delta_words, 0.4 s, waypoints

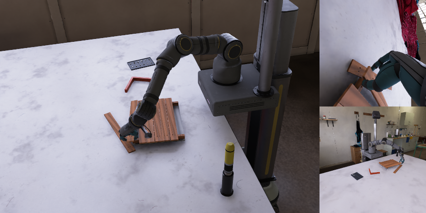R -188 994 1127, 10 92 38, -99 12 -3, 16, tips 13 20 104, 13 60 105, 5 38 53. Base. Camera 1802, -4 59 80, 100 6 0

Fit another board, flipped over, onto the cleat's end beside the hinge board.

R right 1 down 10 near 1 tipleft 3 close 15t501509498i501493499m500500500 B500500500
